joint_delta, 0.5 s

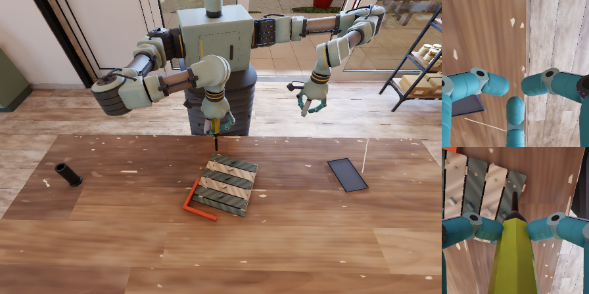R joints 95 28 -82 122 -121 119 101, 384 -81 189, 0 0 -100, -70 71 0, 25, tips 0 -21 132, 18 10 132, -17 11 132. L joints 116 63 -111 130 -111 102 -135, 367 293 175, 0 0 -100, -98 -22 0, 15, tips 0 15 133, 14 -8 133, -14 -8 133. Torso joints 295. Base. Camera 908 -188 748, -61 14 -78, 24 97 -1

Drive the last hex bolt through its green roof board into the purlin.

R496459489408482501527485t500511493i486491490m514492490 L500500500500500500500499t500500500i500500500m500500500 B500500500
